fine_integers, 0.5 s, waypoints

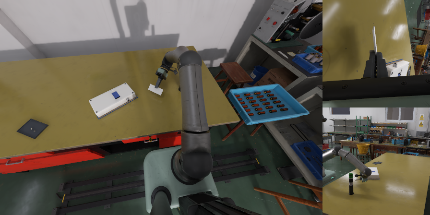R 562 81 73, -61 52 -60, -49 35 80, 2. Base. Camera 3 139 644, 55 -9 -83, -16 -99 0
56225,8069,7348,11173,-22726,-11613,150,0,0,0

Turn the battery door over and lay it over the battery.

54991,6348,15497,19163,-23437,-11935,0,1,-1,0
